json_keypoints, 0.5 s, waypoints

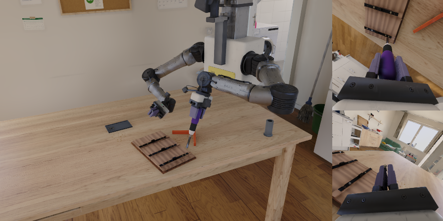R 522 -101 138, 94 33 12, 21 -80 57, 6. L 458 194 214, 36 -2 -93, -93 -3 -36, 34. Base. Camera 1193 999 763, -52 -74 -43, -81 59 -4
{"right": {"points": [409.5, -141.2, 124.1, 519.0, -91.0, 130.8, 524.5, -111.5, 145.5]}, "left": {"points": [415.0, 196.5, 326.1, 432.8, 193.2, 204.4, 483.2, 194.6, 223.7]}, "base": [0.0, 0.0, 0.000]}

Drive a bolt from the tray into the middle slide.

{"right": {"points": [409.0, -139.9, 126.4, 519.2, -91.8, 133.6, 524.1, -108.7, 143.2]}, "left": {"points": [430.0, 182.4, 340.6, 453.1, 178.8, 222.4, 473.7, 178.1, 228.4]}}
